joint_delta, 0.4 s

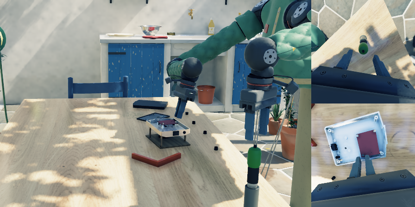R joints 56 12 -79 109 43 -96 74, 608 194 104, 27 9 -96, 24 -97 -3, 13. L joints 34 100 -50 88 99 -75 -60, 534 905 246, 0 0 -100, 77 63 0, 60. Torso joints 727. Camera 951 1983 593, -13 -96 -24, -99 13 2

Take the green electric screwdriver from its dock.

R511498505509514488507500
